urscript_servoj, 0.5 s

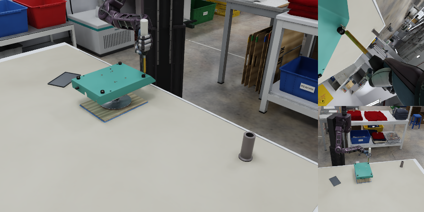R joints 2 34 -24 111 -37 -48 -25, 519 -282 267, 63 -77 -8, 75 63 -19, 0, tips 29 54 86, 17 32 56, 4 30 57, -8 27 53, -19 26 51. Torso joints 816. Base. Camera 1664 -489 705, -83 22 -51, 25 97 1
servoj([0.0342, 0.6014, -0.4135, 1.9458, -0.6498, -0.8347, -0.4409])
rq_move(255)
set_thumb([0.029, 0.054, 0.086])
set_index([0.017, 0.032, 0.056])
set_middle([0.004, 0.030, 0.057])
set_ring([-0.008, 0.027, 0.053])
set_little([-0.019, 0.026, 0.051])
set_torso([0.816])
set_base([0.000, 0.000, 0.0000])

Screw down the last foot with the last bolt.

servoj([0.1033, 0.2544, -0.3398, 1.8367, -0.9837, -1.2130, -0.4716])
set_thumb([0.029, 0.056, 0.085])
set_index([0.017, 0.038, 0.047])
set_middle([0.004, 0.040, 0.050])
set_ring([-0.010, 0.038, 0.046])
set_little([-0.019, 0.035, 0.040])
